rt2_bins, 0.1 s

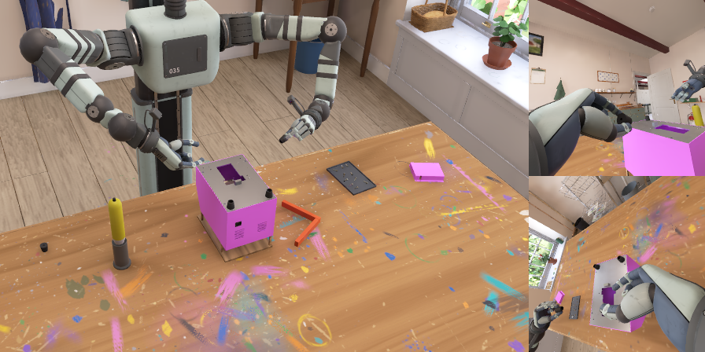R 528 -127 290, -12 97 -19, 78 -2 -62, 18, tips 13 18 104, 13 60 105, 5 36 62, -8 34 56. L 501 157 240, 20 -92 -35, -74 9 -66, 6, tips 13 -26 105, 13 -53 105, 6 -37 56, -9 -35 49. Base. Camera 1664 -603 1218, -67 40 -63, 47 88 7

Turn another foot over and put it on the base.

0 128 135 128 132 132 125 198 128 128 128 128 128 128 128 128 128 128 128 128 131 111 133 118 127 122 255 128 128 128 128 128 128 128 128 128 128 128 128 128 128 128
